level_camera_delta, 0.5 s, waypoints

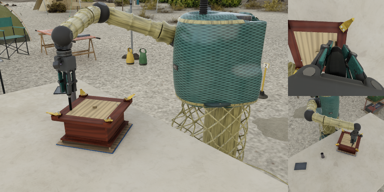R -345 408 1123, -1 100 -1, -86 0 51, 29. Base. Camera 661, 0 37 93, 100 1 0

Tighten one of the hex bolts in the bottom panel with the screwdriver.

R500508500500500500471 B500500500
